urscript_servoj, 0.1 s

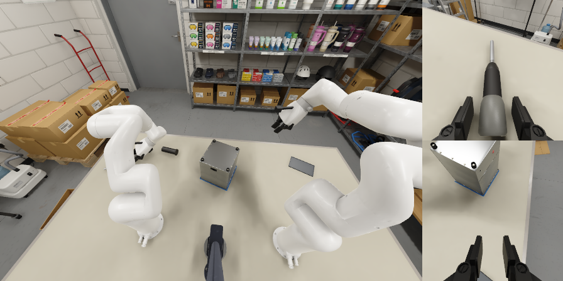R joints -60 9 55 102 22 81 -109, 537 -288 1058, -9 50 -86, 99 17 0, 30. L joints -11 37 -3 112 -55 71 150, 440 600 787, -48 70 -53, 82 57 0, 56. Camera -81 9 1568, 68 8 -73, 11 -99 0
servoj([-1.0409, 0.1553, 0.9573, 1.7868, 0.3867, 1.4174, -1.9092]) # right
rq_move(169) # right
servoj([-0.1917, 0.6502, -0.0437, 1.9629, -0.9568, 1.2443, 2.6158]) # left
rq_move(95) # left

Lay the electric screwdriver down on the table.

servoj([-0.1901, 0.6504, -0.0425, 1.9620, -0.9551, 1.2466, 2.6154]) # left
